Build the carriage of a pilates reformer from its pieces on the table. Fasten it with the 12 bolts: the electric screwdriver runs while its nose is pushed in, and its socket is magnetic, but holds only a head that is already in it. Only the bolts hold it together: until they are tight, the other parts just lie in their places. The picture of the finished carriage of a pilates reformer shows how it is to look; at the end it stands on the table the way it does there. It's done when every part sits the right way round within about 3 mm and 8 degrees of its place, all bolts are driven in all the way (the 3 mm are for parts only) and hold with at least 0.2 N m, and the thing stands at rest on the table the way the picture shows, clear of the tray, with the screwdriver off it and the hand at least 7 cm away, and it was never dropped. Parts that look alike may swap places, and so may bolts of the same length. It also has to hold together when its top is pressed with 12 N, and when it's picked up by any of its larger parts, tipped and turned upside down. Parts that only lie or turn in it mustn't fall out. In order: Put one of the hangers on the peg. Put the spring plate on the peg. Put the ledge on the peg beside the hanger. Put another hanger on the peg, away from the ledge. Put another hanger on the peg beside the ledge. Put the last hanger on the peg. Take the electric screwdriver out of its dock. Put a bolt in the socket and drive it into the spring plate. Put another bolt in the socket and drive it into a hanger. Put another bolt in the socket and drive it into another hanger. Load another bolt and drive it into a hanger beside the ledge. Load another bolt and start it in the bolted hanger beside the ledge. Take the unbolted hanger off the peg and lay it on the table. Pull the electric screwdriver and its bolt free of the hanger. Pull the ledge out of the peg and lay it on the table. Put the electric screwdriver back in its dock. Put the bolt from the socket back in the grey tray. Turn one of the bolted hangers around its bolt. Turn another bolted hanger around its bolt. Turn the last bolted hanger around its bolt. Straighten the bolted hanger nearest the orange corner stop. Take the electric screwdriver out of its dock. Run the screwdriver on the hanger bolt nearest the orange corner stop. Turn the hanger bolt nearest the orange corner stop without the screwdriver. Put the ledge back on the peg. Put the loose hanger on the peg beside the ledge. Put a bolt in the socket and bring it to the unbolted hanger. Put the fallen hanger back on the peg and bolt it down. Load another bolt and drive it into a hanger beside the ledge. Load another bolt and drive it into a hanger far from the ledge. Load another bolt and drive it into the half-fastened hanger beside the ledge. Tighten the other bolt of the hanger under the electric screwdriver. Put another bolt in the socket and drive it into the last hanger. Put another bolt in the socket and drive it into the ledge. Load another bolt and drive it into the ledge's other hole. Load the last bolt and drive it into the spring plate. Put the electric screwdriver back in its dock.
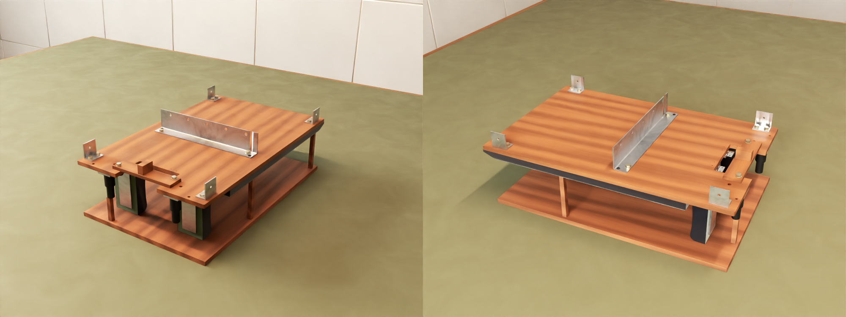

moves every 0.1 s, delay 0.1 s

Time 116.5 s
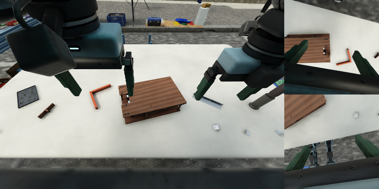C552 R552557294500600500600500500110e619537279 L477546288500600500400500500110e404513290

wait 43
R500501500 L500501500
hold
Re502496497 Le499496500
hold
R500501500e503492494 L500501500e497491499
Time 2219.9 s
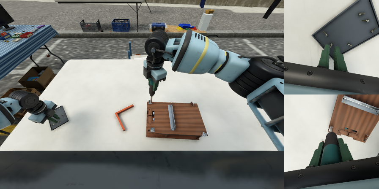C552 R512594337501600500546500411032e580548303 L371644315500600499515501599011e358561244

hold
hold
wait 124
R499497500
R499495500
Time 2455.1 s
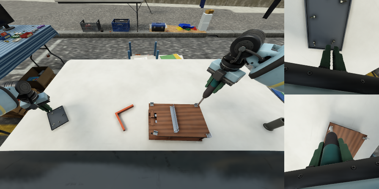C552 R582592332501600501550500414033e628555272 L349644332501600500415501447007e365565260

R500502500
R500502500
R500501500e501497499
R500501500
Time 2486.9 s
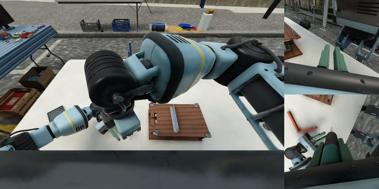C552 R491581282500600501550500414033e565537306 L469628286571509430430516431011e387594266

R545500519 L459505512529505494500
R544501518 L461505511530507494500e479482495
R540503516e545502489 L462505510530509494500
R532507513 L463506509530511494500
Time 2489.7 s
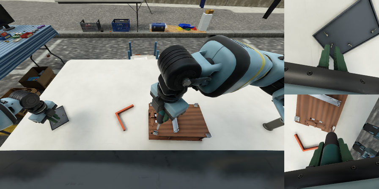C552 R518587294500600501551500414033e593542300 L371645315500600499516501599011e358564244

hold
hold
hold
hold
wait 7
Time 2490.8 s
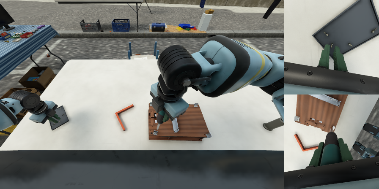C552 R518587294500600501551500414033e593542300 L371645315500600499515501599011e358564244

hold
hold
hold
hold
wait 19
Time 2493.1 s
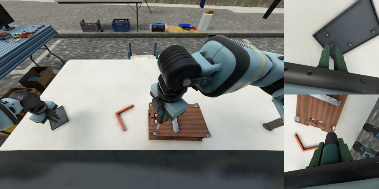C552 R518587294500600501551500414033e593542300 L371645315500600499515501599011e358564244

hold
hold
hold
hold
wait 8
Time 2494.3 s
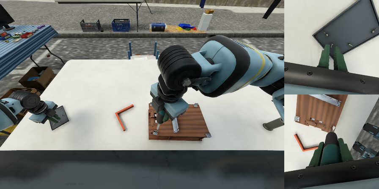C552 R518587294500600501551500414033e593542300 L371645315500600499515501599011e358564244

hold
hold
hold
hold
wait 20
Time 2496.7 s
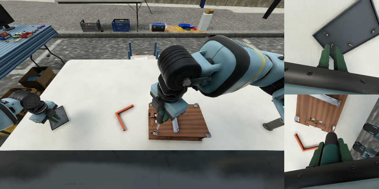C552 R518587294500600501551500414033e593542300 L371645315500600499515501599011e358564244

hold
hold
hold
hold
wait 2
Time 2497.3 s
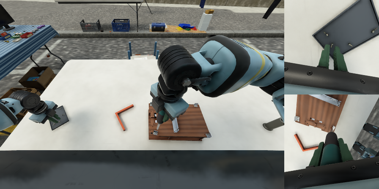C552 R518587294500600501551500414033e593542300 L371645315500600499515501599011e358564244

hold
hold
hold
hold
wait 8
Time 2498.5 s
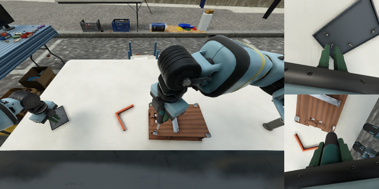C552 R518587294500600501551500414033e593542300 L371645315500600499515501599011e358564244

hold
R500499501
hold
R500499501
R500500501
hold
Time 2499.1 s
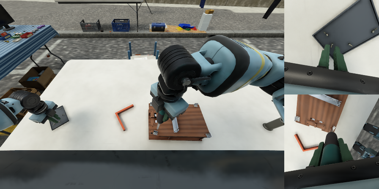C552 R518587295500600501551500414033e593542300 L371645315500600499515501599011e358564244

hold
hold
hold
hold
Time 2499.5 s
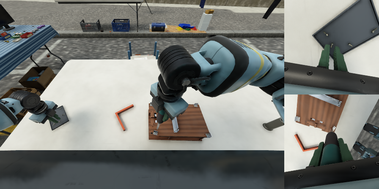C552 R518587295500600501551500414033e593542300 L371645315500600499515501599011e358564244

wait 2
R500500500
R500502500
R500504500
R500505500
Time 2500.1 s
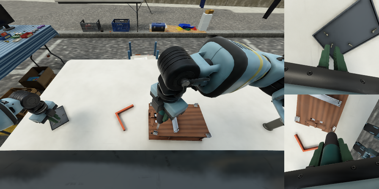C552 R518588295500600501551500414033e594543300 L371645315500600499515501599011e358564244

R500505500
R500504500
R500504500
R500504500
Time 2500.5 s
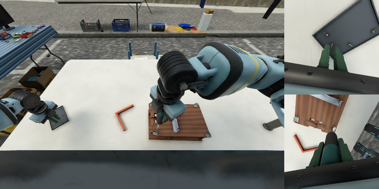C552 R518591295500600501551500414033e594544300 L371645315500600499515501599011e358564244

R500504500
R500504500
R501503499
R502501497
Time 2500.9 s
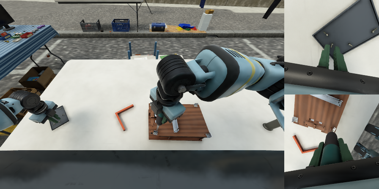C552 R518593294500600501551500414033e594546300 L371645315500600499515501599011e358564244

R502499496
R502499495
R502499495
R501499496
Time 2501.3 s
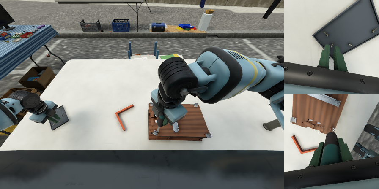C552 R519593293500600501551500414033e595546299 L371645315500600499515501599011e358564244

R500498496
R500498495
R500499495
R499499495
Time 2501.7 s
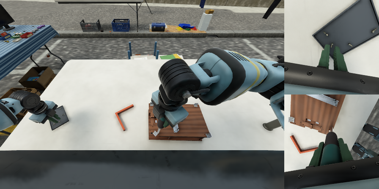C552 R519592290500600501551500414033e595546299 L371645315500600499515501599011e358564244

R498499495
R498499496
R497499496
R497499496
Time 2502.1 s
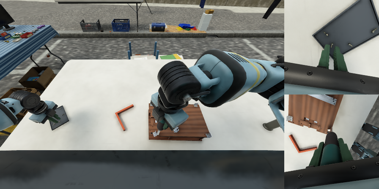C552 R518592289500600501551500414033e593546300 L371645315500600499515501599011e358564244

R496499496
R496499497
R496499498
R496499499
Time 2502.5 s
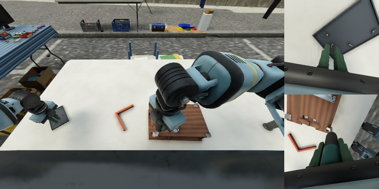C552 R516593288500600501551500414033e591546301 L371645315500600499515501599011e358564244

R496499499
R495499499
R495499499
R495499500
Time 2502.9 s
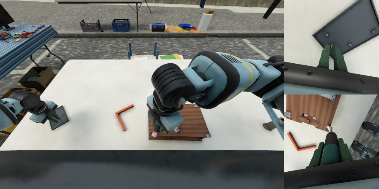C552 R514593287500600501551500414033e589546301 L371645315500600499515501599011e358564244

R495499501
R496499502
R496499502
R496499502
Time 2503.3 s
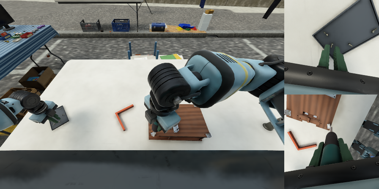C552 R512593288500600501551500414033e587546302 L371645315500600499515501599011e358564244

R496499502
R498498502
hold
R500497499
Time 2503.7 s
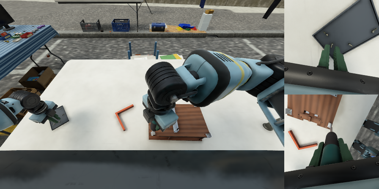C552 R511592289500600501551500414033e586546302 L371645315500600499515501599011e358564244

R500497498
hold
hold
hold
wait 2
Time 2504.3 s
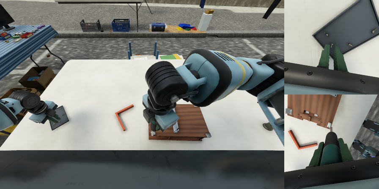C552 R511592288500600501551500414033e586545302 L371645315500600499515501599011e358564244

R500498499
R500497500
R500495500
R500491500
R500489501
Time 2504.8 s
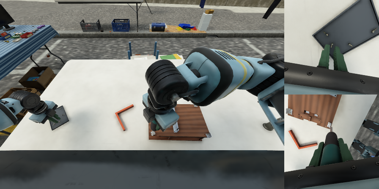C552 R511590288500600501551500414033e586544302 L371645315500600499515501599011e358564244

R503489506
R505491510
R506495511
R505498510
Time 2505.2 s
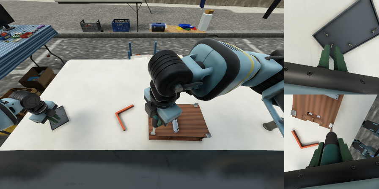C552 R514587292500600501551500414033e588543302 L371645315500600499515501599011e358564244

R503499508
R502499505
hold
hold
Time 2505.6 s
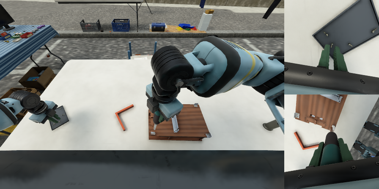C552 R514587294500600501551500414033e590543301 L371645315500600499515501599011e358564244

hold
hold
hold
hold
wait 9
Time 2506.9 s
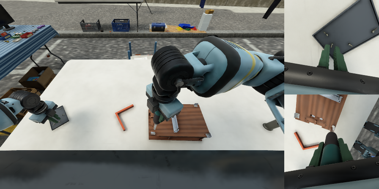C552 R514587294500600501551500414033e590543301 L371645315500600499515501599011e358564244

hold
hold
hold
hold
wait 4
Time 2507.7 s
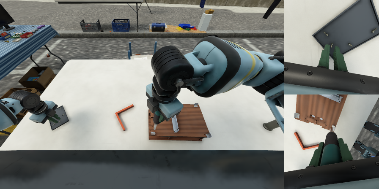C552 R514587294500600501551500414033e590543301 L371645315500600499515501599011e358564244

hold
hold
hold
hold
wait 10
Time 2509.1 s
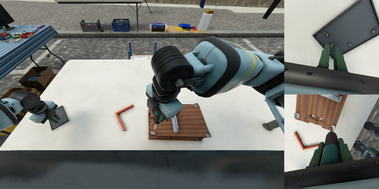C552 R514587294500600501551500414033e590543301 L371645315500600499515501599011e358564244

hold
hold
hold
hold
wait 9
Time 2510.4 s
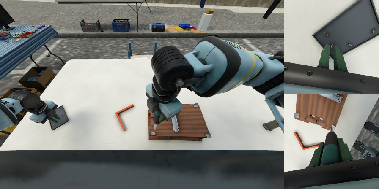C552 R514587294500600501551500414033e590543301 L371645315500600499515501599011e358564244

hold
hold
hold
hold
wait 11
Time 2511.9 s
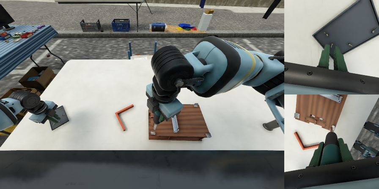C552 R514587294500600501551500414033e590543301 L371645315500600499515501599011e358564244

hold
hold
hold
hold
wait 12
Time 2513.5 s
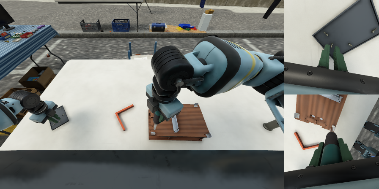C552 R514587294500600501551500414033e590543301 L371645315500600499515501599011e358564244

hold
hold
hold
hold
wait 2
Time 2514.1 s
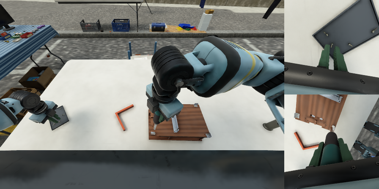C552 R514587294500600501551500414033e590543301 L371645315500600499515501599011e358564244

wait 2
R499501501
R498502502
R497503502
R496503502
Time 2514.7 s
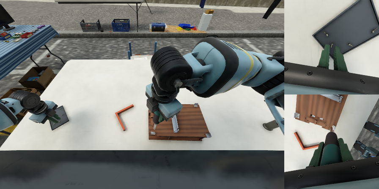C552 R514588294500600501551500414033e589544302 L371645315500600499515501599011e358564244

R496503502
R496503502
R497503502
R497503501
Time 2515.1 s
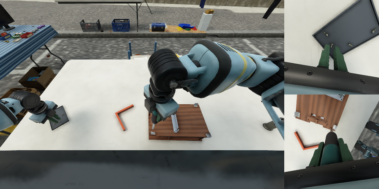C552 R512589295500600501551500414033e588545302 L371645315500600499515501599011e358564244

R498504500
R499505500
R500504500
R500502500
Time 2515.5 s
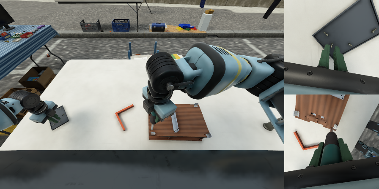C552 R511592295500600501551500414033e587546302 L371645315500600499515501599011e358564244

R500502500
R500502500
hold
R501500500
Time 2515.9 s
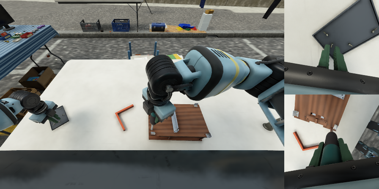C552 R511593295500600501551500414033e587546302 L371645315500600499515501599011e358564244

R501501500
R500501500
R500501500
hold
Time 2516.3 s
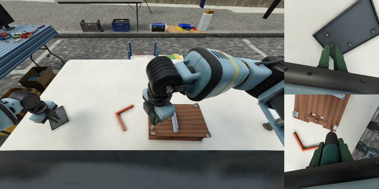C552 R511593296500600501551500414033e587547302 L371645315500600499515501599011e358564244

R500499500
hold
hold
hold
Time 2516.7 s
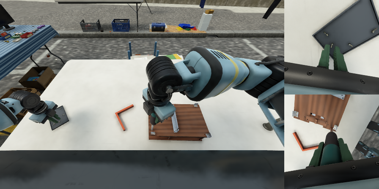C552 R511593296500600501551500414033e587547302 L371645315500600499515501599011e358564244

hold
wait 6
R500497500
R500494500
R500489500
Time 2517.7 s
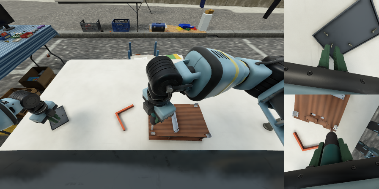C552 R511592296500600501551500414033e587546302 L371645315500600499515501599011e358564244

R501486499
R503487498
R506489496
R506493496
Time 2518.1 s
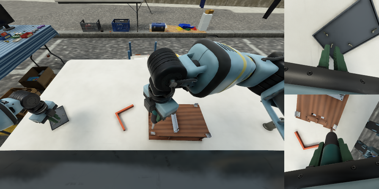C552 R513588295500600501551500414033e588544302 L371645315500600499515501599011e358564244

R505496497
R502498499500501499500
hold
hold
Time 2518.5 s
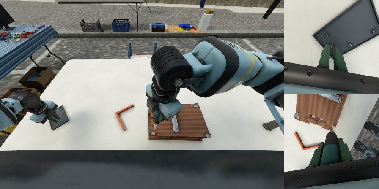C552 R514587294501600501550500413033e589543302 L370645315500600499515501599011e358564244

hold
hold
hold
hold
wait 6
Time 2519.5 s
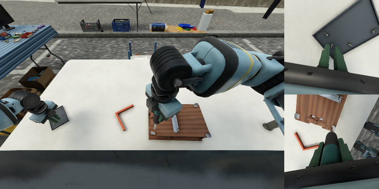C552 R514587294501600501550500413033e589543302 L371645315500600499515501599011e358564244

hold
hold
hold
hold
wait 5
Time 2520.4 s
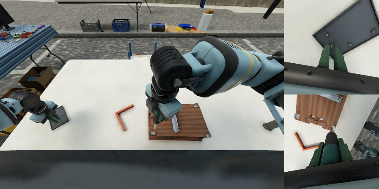C552 R514587294501600501550500413033e589543302 L371645315500600499515501599011e358564244

hold
hold
hold
hold
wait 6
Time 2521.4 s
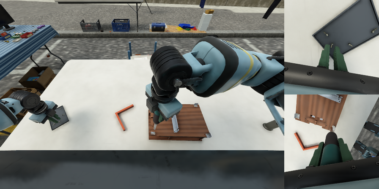C552 R514587294501600501550500413033e589543302 L371645315500600499515501599011e358564244

hold
hold
hold
hold
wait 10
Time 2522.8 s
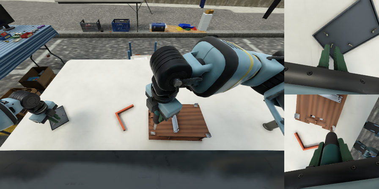C552 R514587294501600501550500413033e589543302 L371645315500600499515501599011e358564244

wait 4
R499499499
R496500498
R495501497
R495501497
